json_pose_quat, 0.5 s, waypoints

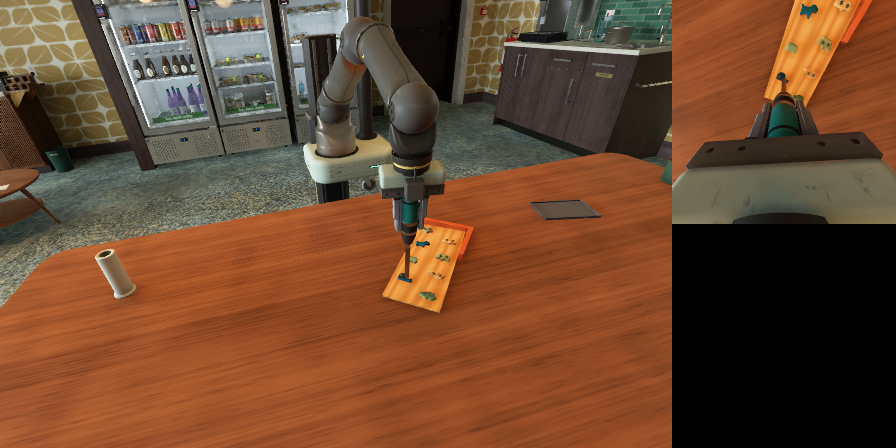R 700 -1 168, -5 3 -100, 24 97 2, 33. Base. Camera 1218 -241 522, -84 15 -53, 22 97 -8
{"arm": {"position": [0.700, -0.001, 0.168], "rotation": [0.028, -0.120, -0.992, -0.012], "gripper": 0.033}, "base": [0.000, 0.000, 0.000]}

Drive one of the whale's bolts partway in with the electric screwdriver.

{"arm": {"position": [0.699, 0.000, 0.168], "rotation": [0.027, 0.102, -0.994, -0.027], "gripper": 0.023}}
